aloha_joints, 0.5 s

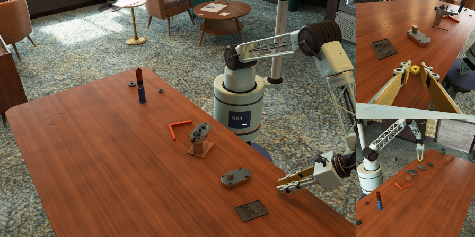R joints -25 58 84 -34 80 153, 762 134 40, -25 -72 -65, -95 32 1, 32. Torso joints 21. Base. Camera 1876 -179 1161, -82 -8 -57, -6 100 -6
[-0.433, 1.004, 1.466, -0.589, 1.394, 2.664, 0.18, 0.021, 0.000, 0.000, 0.000]

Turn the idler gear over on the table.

[-0.451, 1.107, 1.341, -0.617, 1.594, 2.699, 0.13, 0.021, 0.000, 0.000, 0.000]
